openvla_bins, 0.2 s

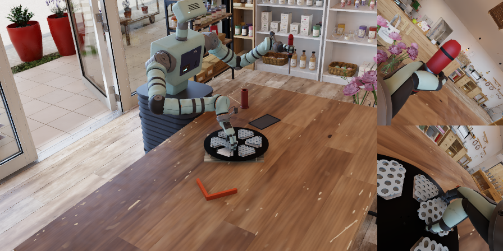R 197 91 1798, 8 88 46, 24 43 -87, 59, tips 13 4 104, 18 76 105, 3 75 105. L 560 -409 2131, -12 47 -87, -99 -8 10, 0, tips 29 -54 86, 16 -33 55, 4 -34 54. Base. Camera 1007, -7 -87 -48

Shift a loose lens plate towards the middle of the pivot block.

128 128 128 128 128 128 177 128 128 128 128 128 128 128 128 128 128 128 128 128 128 128 0 128 128 128 128 128 128 128 128 128 128 128 128
